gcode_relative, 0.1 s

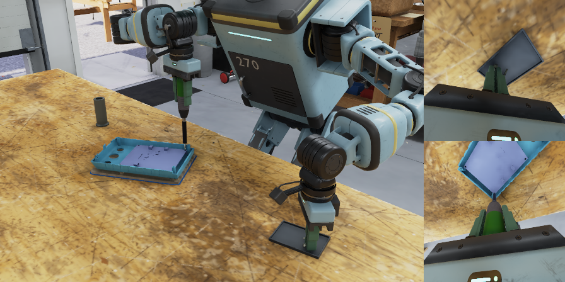R 431 -20 190, 0 0 -100, -6 -100 0, 34. L 515 479 15, 0 0 -100, -70 -72 0, 3. Base. Camera 1156 832 597, -63 -64 -44, -71 71 -1

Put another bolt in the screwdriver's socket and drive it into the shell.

T1 G91 G1 X-0.3 Y-0.6 Z-2.3 A0.0 B0.0 C0.0 S23.5
T2 G91 G1 X0.0 Y0.0 Z0.0 A0.0 B0.0 C0.0 S0.0
